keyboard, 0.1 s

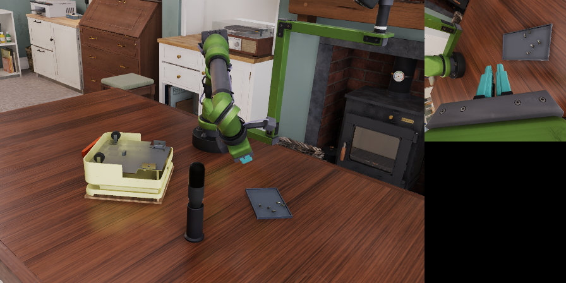R 107 452 958, 31 73 61, 31 53 -79, 10. Camera 1362, 2 40 92, 100 -5 0

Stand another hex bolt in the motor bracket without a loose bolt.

> d6 f7 s4 k2 q2 l2
